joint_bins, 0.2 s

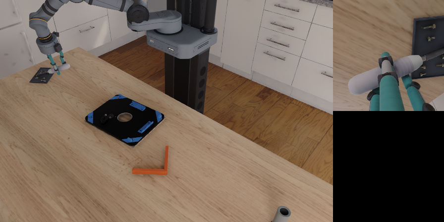R joints 30 8 59 73 -30 62 -121, 504 -394 809, -18 -11 -98, 95 -28 -14, 45. Torso joints 732. Base. Camera 1132 962 1651, -57 -52 -64, -67 74 0

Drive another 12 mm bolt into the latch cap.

129 127 130 124 128 130 127 60 128 128 128 128
